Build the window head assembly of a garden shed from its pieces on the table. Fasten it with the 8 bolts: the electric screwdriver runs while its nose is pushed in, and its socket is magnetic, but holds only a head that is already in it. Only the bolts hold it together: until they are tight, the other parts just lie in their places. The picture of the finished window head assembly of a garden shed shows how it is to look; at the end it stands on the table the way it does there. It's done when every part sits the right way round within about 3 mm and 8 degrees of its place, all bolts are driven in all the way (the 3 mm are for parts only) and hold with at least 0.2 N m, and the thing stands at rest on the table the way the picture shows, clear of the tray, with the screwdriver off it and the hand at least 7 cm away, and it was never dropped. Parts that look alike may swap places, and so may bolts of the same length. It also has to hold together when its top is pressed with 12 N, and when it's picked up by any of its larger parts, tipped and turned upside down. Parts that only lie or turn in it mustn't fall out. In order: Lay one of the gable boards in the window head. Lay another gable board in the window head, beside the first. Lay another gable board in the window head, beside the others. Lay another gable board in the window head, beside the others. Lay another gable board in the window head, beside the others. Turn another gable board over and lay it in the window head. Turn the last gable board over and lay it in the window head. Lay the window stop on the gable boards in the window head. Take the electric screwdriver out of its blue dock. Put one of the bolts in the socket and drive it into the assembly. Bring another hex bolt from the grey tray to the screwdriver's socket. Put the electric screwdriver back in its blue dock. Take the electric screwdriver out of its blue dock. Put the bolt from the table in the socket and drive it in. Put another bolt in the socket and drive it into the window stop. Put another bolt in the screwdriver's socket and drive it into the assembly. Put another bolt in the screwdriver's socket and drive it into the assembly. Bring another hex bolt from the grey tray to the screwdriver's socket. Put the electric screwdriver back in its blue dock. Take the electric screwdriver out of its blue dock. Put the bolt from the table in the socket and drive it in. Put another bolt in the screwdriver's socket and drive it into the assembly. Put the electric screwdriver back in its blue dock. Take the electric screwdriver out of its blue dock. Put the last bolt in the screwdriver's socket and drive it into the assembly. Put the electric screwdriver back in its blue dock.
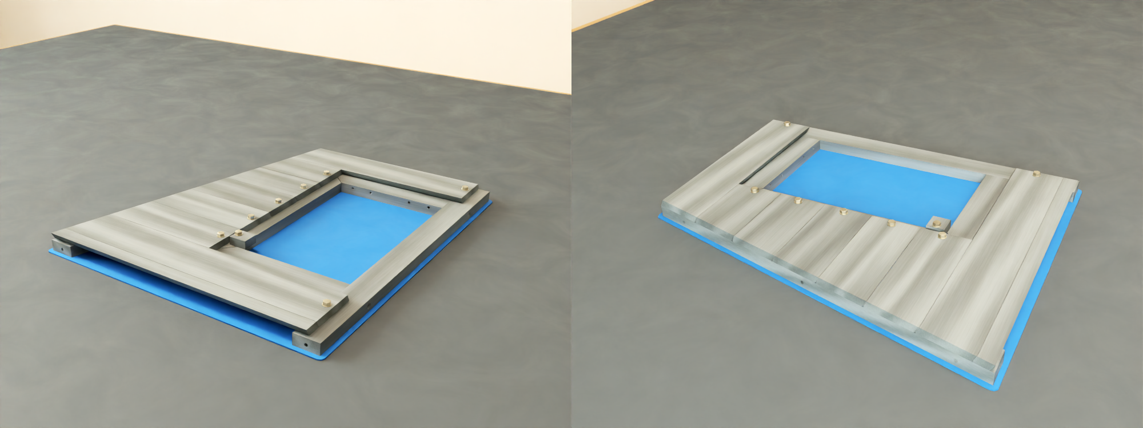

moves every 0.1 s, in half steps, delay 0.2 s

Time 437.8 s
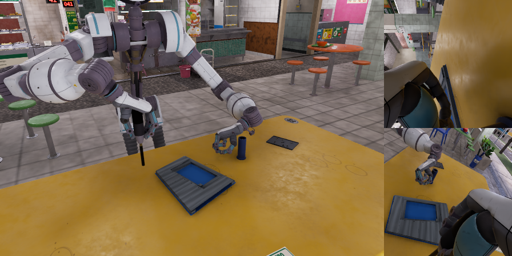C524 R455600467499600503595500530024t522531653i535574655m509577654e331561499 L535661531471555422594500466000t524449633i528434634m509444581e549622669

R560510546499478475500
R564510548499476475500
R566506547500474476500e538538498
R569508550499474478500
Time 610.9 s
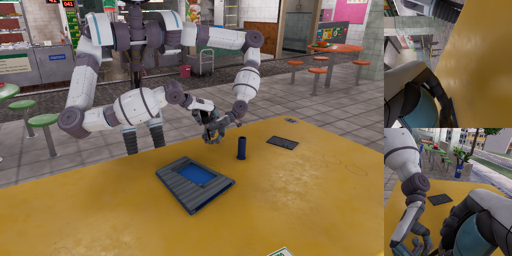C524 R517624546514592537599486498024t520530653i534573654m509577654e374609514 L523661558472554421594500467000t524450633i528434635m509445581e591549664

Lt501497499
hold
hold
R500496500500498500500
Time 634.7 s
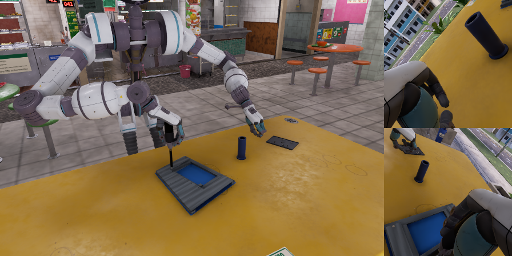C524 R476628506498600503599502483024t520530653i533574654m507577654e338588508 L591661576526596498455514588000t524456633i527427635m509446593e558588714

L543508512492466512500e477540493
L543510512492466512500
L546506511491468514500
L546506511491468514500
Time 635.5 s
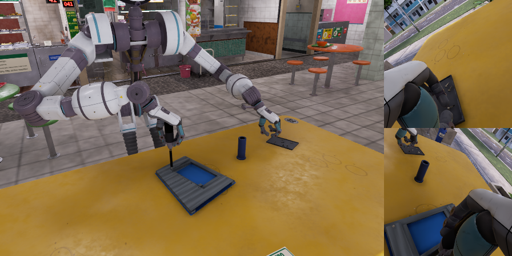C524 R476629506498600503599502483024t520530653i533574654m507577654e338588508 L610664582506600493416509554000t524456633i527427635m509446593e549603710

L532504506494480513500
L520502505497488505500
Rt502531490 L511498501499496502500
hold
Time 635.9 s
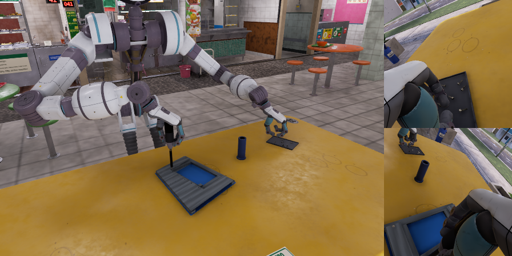C524 R476629506498600503599502483024t520530653i533574654m507577654e338588508 L616665583498599489409502540000t524456633i527427635m509446593e549605707

L502500501
hold
hold
hold
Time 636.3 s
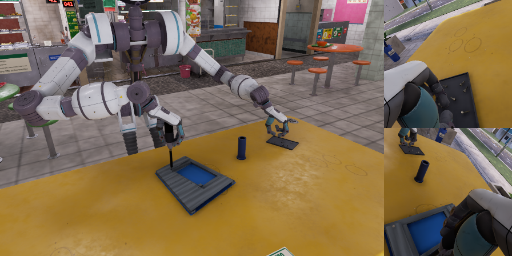C524 R476628506498600503599502483024t520531653i533574654m507577654e338588508 L617665583497599489408502540000t524456633i527427635m509446593e549605707

hold
hold
hold
hold
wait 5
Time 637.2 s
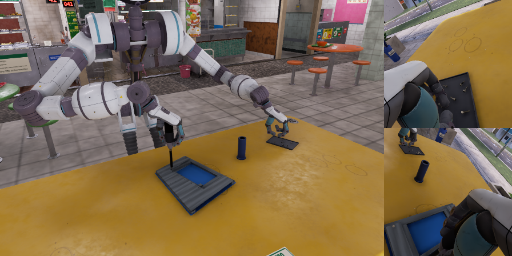C524 R476628506498600503599502483024t520531653i533573654m507577654e338588508 L617665583498599489408502540000t524456633i527427635m509446593e549605707

Ri498486495
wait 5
R499502502
R498510504
R497512505
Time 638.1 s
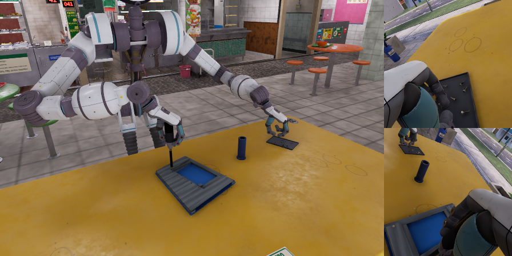C524 R476629506498600503599502483024t520531653i533573654m507577654e338588508 L617665583498599489408502540000t524456633i527427635m509446593e549605707

R498510504t501531490
R499506502
R502506501
R502504501
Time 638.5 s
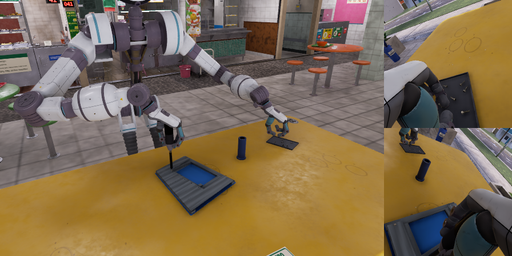C524 R476632507498600503599502483024t519531653i533573654m507577654e338589509 L617665583498599489408502540000t524456633i527427635m509446593e549605707

R500504500
R498502499t502531490
R496500498
R499498497
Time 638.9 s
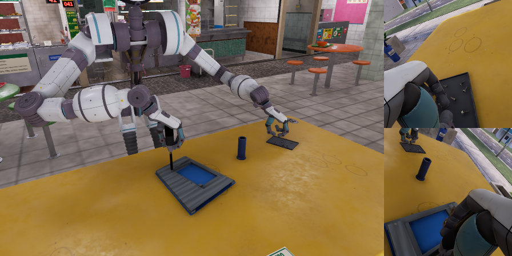C524 R476633507498600503599502483024t519531653i533573654m507577654e338590509 L617665583498599489408502540000t524456633i527427635m509446593e549605707

R502498496
R505498498
R506498501
R503498504
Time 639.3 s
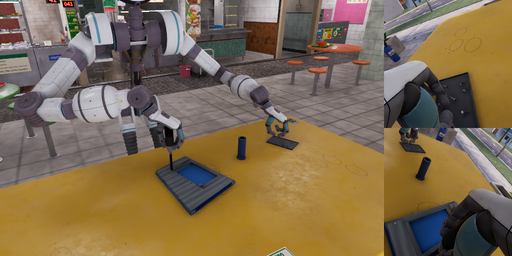C524 R476633506498600503599502483024t519530653i533573654m507577654e338590509 L617665583498599489408502540000t524456633i527427635m509446593e549605707

R499498506
R497498505t503531490
R496500505
R496500500
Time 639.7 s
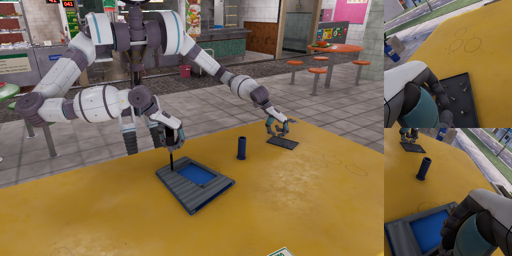C524 R476633507498600503599503483024t519530653i533573654m507577654e338590509 L617665583498599489408502540000t524456633i527427635m509446593e549605707

R495498497
R498498495
hold
R504500497
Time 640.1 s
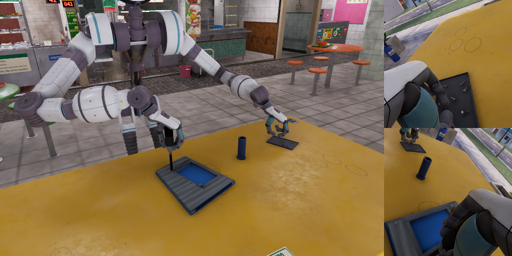C524 R476634507498600503599502483024t519531653i533573654m507577654e337590509 L617665583498599489408502540000t524456633i527427635m509446593e549605707

R504500500
hold
R499498502
hold
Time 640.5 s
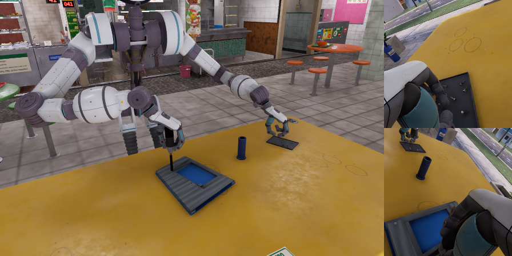C524 R476634507498600503599503483024t519531653i533573654m507577654e338591509 L617665583498599489408502540000t524456633i527427635m509446593e549605707

hold
R500498500
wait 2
R500500500
R500508500m501483492
R500516500
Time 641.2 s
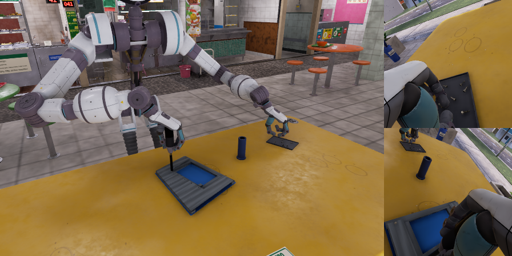C524 R476634507498600503599502483024t519531653i533573654m507577654e338591509 L617665583498599489408502540000t524456633i527427635m509446593e549605707

R500522500
R500520500
hold
R497518501t505532490i498487494m498485493
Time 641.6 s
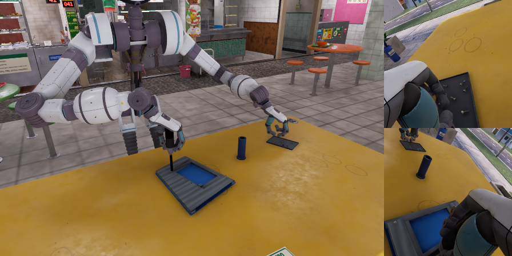C524 R476636506498600502599502483024t519530652i533572654m510577654e338591510 L617665583498599489408502540000t524456633i527427635m509446593e549605707

hold
hold
Ri497487495
R500518500
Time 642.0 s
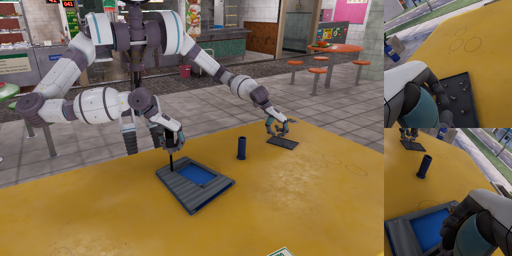C524 R476636507498600502599503483024t519530652i534572653m508577653e338591510 L617665584498599489408502540000t524456633i527427635m509446593e549605707

Re499524517
Rm500485494
hold
R500516500
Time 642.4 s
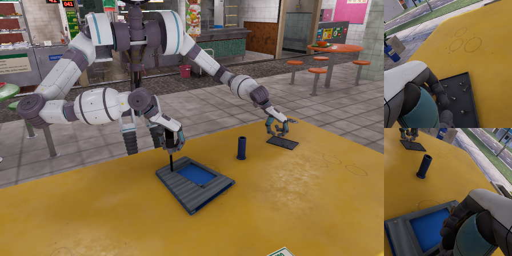C524 R476636506498600503599503483024t519530652i534573653m508577653e338593511 L617665583498599489408502540000t524456633i527427635m509446593e549605707

hold
hold
R499514502
hold
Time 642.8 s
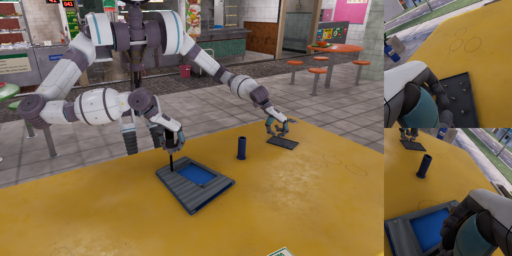C524 R476636506498600503599503483024t519530652i534573653m509577654e338594511 L617665583498599489408502540000t524456633i527427635m509446593e549605707

R499516502t505531490
hold
hold
hold
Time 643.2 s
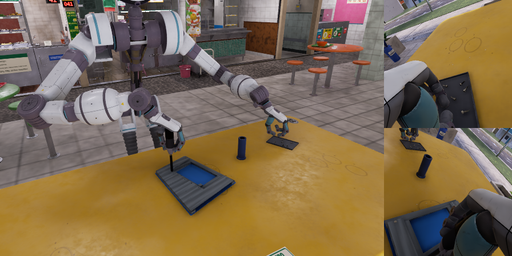C524 R476636506498600502599503483024t520530652i534573653m509577654e338594511 L617665583498599489408502540000t524456633i527427635m509446593e549605707

hold
hold
R500516500
hold
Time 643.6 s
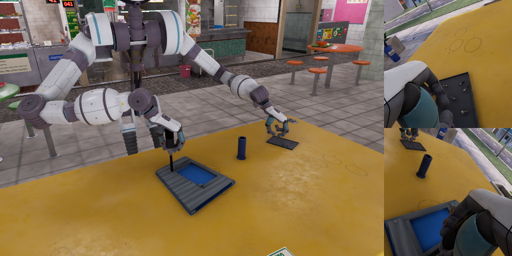C524 R476636506498600502599503483024t520530652i534573653m509577654e338594511 L617665583498599489408502540000t524456633i527427635m509446593e549605707

hold
hold
hold
R499516502
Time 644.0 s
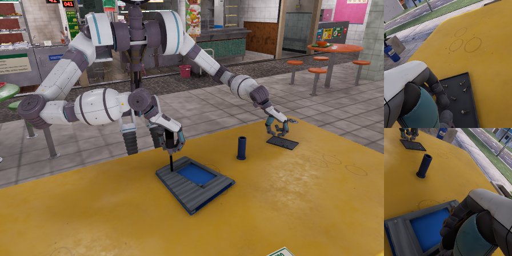C524 R476636506498600502599503483024t520530652i534573653m509577654e338594511 L617665583498599489408502540000t524456633i527427635m509446593e549605707

hold
hold
hold
L499502497
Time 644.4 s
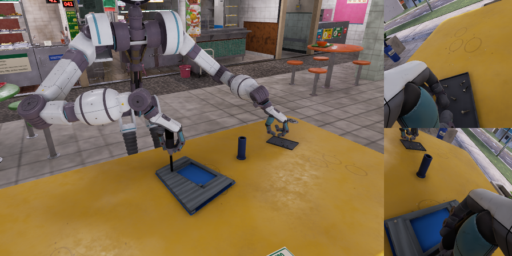C524 R476636506498600502599503483024t520530652i534573653m509577654e338594511 L617665583498599489408502540000t524456633i527427635m509446593e549605707

R499516502 L496504494500502500500
Rm499484493 L493508486500506500500
L491514478500510500500
L489518473500514500500
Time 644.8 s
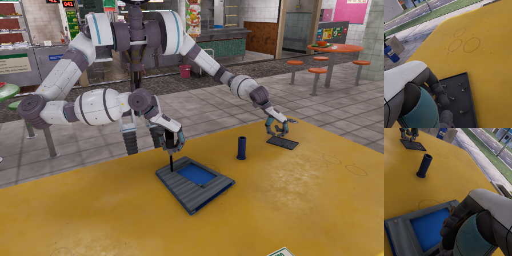C524 R476637506498600502599503483024t520530652i534573653m509577654e338594511 L616666582497599489409502542000t524456633i527427635m509446593e549605706

R500516500 L488518474500512500500
L490518480500508500500
R497516501 L493516488
L498510495499502502500
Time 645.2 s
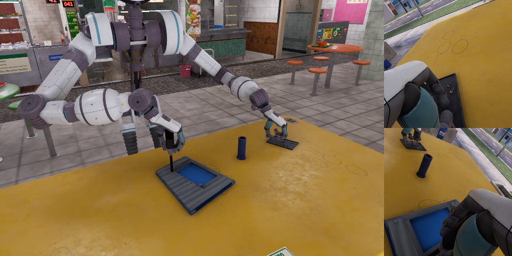C524 R476637506498600502599503483024t520530652i534573653m508577654e338594511 L613670577497599490413502549000t524456633i527427635m509446593e551606704

hold
hold
R500516500
R500518500
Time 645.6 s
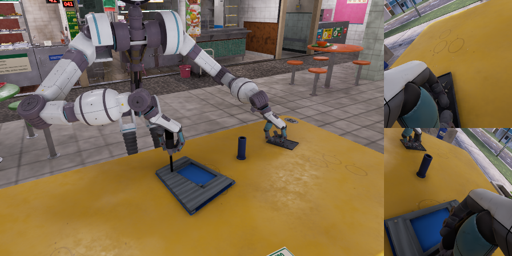C524 R476637506498600502599503483024t520530652i534573653m508577654e338594511 L613671577496599489414502550000t524456633i527427635m509446593e551606703

hold
L501504498
L501510498
R499516502 L501514498
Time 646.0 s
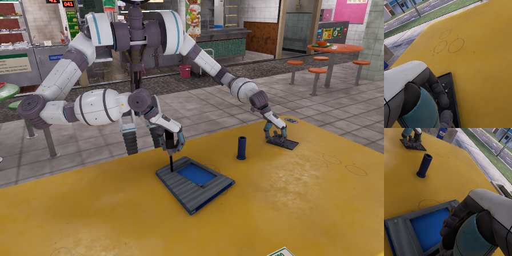C524 R476637506498600503599503483024t520530652i534573653m508577654e338594511 L613671577496599489414502550000t524456633i527427635m509446593e551606703

L501516498
L501514498
Lt500501501
R500518500
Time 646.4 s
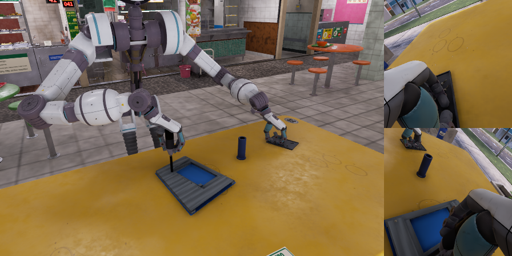C524 R476637507498600502599502483024t520530652i534573653m508577654e338594512 L613673576496599489414502550000t524456632i527427635m509446593e550607703

L500510500
Rt510531491i498489496 L500508500t500501502
Li500499501
Lt500499501i500502501
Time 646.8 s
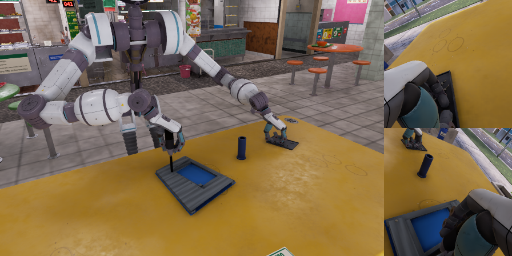C524 R476637507498600502599502484024t517530652i534571653m508577654e338594512 L613673576496599489414502550000t524456632i527427635m509446593e550607703

L500508500t500499500i500501500
Lt500497499i500503499m500500497
Lt500495498i501505498m500501496
L498506499
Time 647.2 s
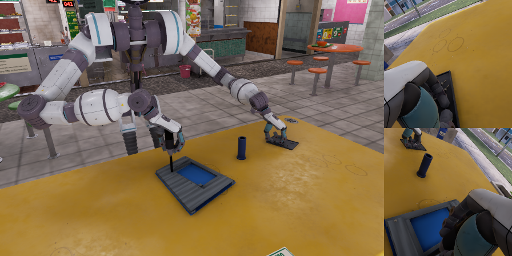C524 R476637506498600502599502483024t519530652i534572653m508577654e338594512 L613673576496599489414502550000t525455632i527429635m509446592e550607703

Lm500500496
L501506498t500497500i500502500m500500496
Lm500500496
Lt500497500i500502500m500500496
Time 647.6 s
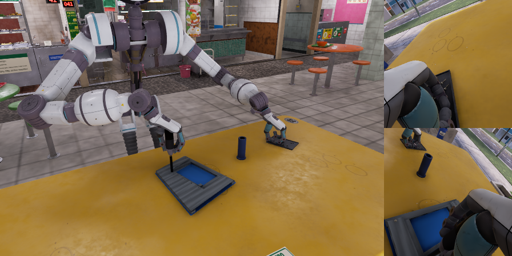C524 R476637506498600502599503483024t519530652i534572653m508577654e338594512 L613673576496599489414502550000t524451631i528433633m509446586e550607703

Lt500497499i500502499m500500496
Lt500497499i500503499m500500496
Lm500499497
Lm500499498
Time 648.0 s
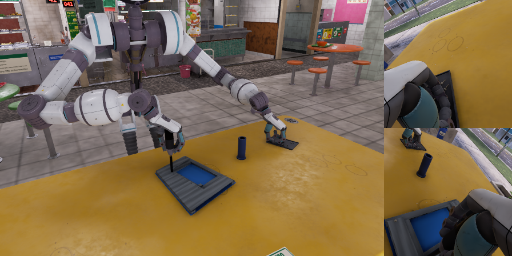C524 R476637506498600502599503483024t519530652i534572653m508577654e338594512 L613673576496599489414502550000t524450632i528433634m509446582e550607703

Lt501496499m500499498e446560483
Rt508532490 Lm500499499
Lm500499499
Rt508532491i497488495
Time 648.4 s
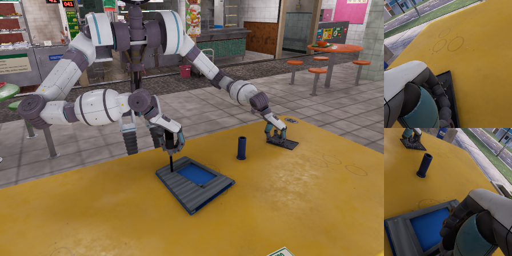C524 R476637506498600502599503483024t519530652i534572653m508576654e338594512 L613673577496599489414502550000t524450632i528433634m509445579e544614700

hold
hold
hold
hold
